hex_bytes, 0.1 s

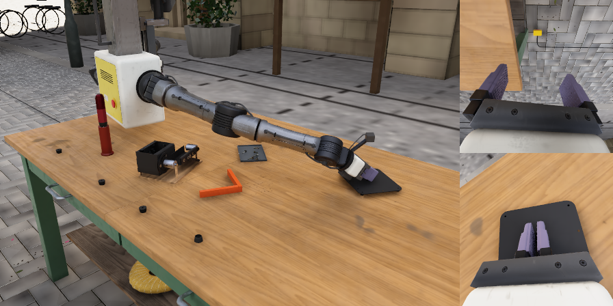R 432 570 1163, 83 53 15, 18 0 -98, 8. L -420 498 2256, 0 100 0, -55 0 83, 94. Base. Camera 1363, -1 39 92, 100 2 0

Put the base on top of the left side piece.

7FD7EA7EF800800800FFF800800800800800800000800800800
